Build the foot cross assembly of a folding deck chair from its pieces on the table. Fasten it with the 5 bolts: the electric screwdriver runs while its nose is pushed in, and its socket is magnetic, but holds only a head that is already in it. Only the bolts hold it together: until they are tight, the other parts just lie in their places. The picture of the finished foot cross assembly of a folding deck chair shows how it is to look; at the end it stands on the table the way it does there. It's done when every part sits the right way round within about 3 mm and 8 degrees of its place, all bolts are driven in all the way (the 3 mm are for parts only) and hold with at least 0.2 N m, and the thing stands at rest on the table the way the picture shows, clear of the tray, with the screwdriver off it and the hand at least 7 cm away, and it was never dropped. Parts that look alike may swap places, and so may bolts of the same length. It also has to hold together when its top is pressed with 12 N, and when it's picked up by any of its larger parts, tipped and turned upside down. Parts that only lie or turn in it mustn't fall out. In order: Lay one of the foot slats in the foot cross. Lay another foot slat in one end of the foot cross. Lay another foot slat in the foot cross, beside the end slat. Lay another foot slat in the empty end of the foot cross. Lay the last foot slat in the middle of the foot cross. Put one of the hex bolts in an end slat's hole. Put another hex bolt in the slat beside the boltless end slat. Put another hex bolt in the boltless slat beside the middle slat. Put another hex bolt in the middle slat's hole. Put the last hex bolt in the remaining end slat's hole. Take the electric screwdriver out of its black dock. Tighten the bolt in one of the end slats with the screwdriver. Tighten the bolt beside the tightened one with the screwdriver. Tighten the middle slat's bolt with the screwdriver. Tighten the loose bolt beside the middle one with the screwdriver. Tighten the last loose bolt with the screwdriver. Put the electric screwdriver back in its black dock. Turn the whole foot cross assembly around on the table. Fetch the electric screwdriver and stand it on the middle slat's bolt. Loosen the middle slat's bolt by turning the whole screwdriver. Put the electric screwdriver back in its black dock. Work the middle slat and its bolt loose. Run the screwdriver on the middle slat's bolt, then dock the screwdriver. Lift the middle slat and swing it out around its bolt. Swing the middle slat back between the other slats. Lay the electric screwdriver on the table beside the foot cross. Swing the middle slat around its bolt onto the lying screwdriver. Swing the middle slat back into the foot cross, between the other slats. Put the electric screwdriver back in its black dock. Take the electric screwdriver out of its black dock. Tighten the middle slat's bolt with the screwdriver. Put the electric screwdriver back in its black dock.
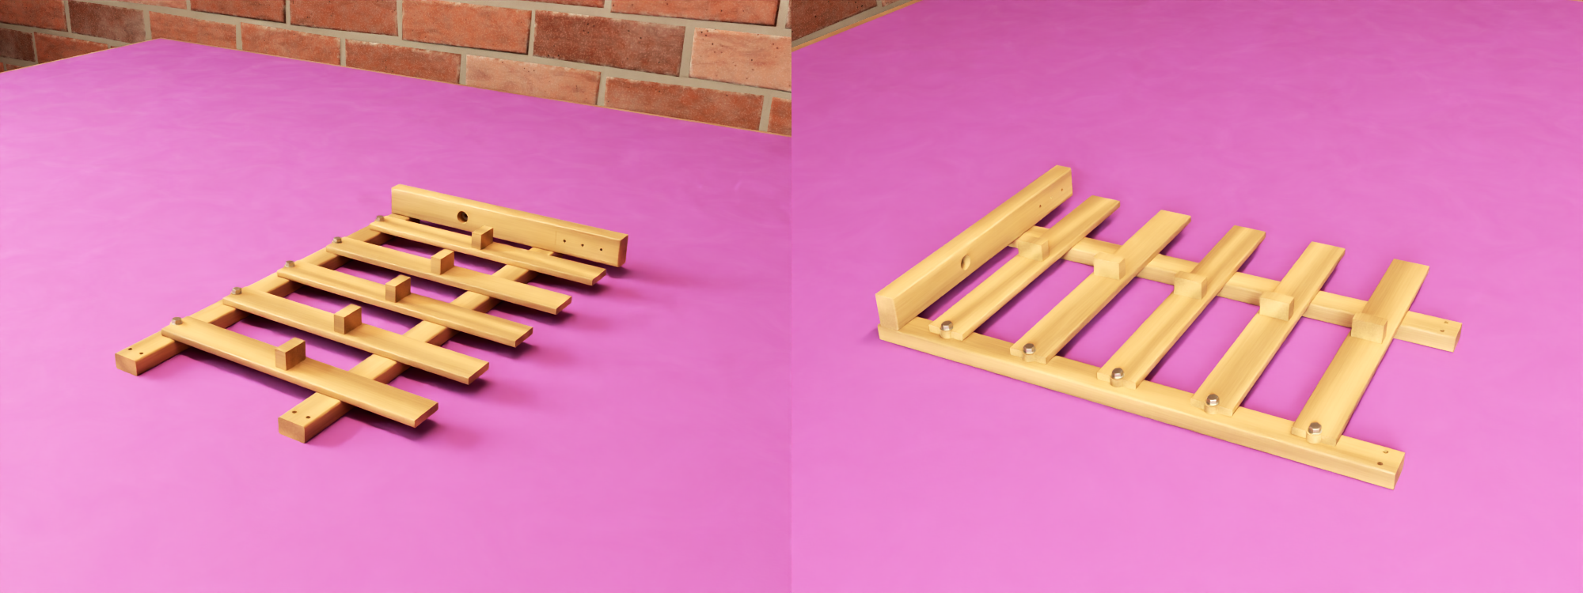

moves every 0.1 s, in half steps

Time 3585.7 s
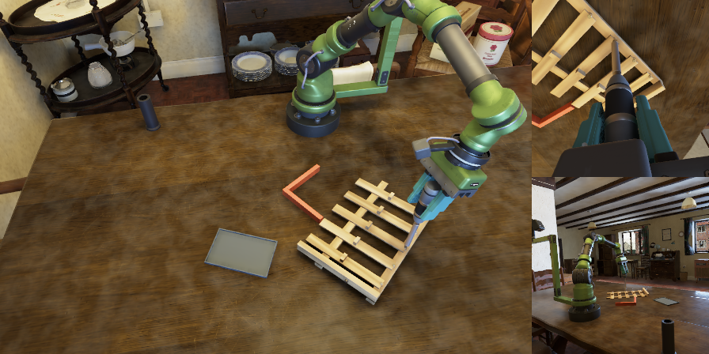C548 R575643357471595490531500405034e571574437

R499504499
R500504500
hold
hold
R500500500
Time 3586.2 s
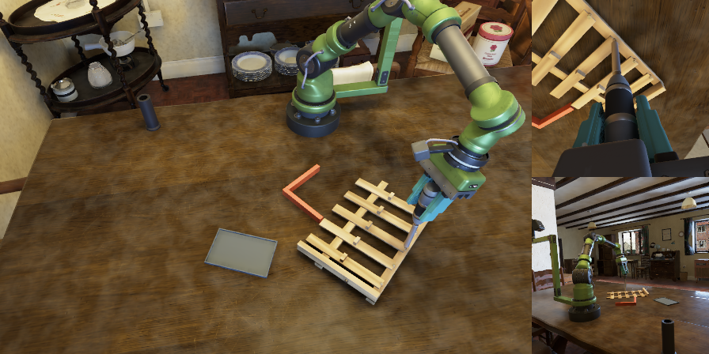C548 R575644357471595490531500405034e571575437

hold
hold
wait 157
R501502501
R501504501
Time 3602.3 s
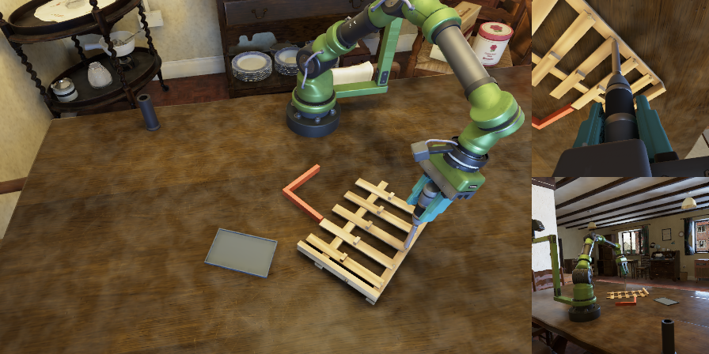C548 R575645358471595490531500405034e571575437

R500506500
R500508500
R500510500
R500512500
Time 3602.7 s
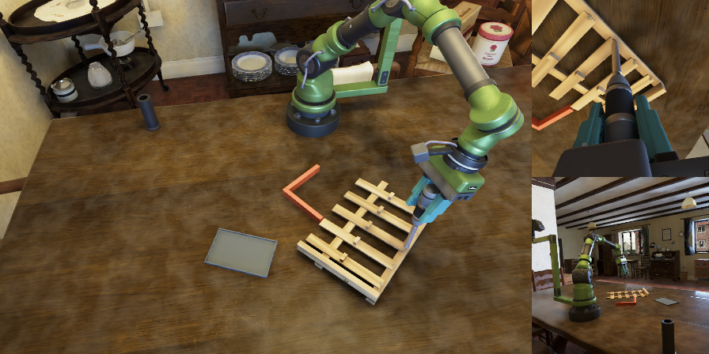C548 R575646357471595490531500405034e571575437

R499514501
R499514501
R500512500
R500512500
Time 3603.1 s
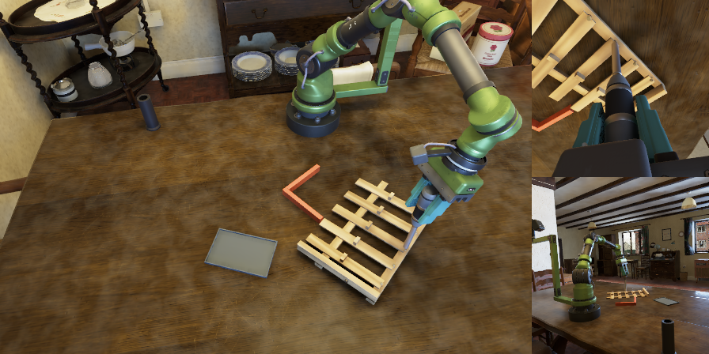C548 R575647357471595490531500405034e571575437

hold
R500512500500500500500
hold
R499510499
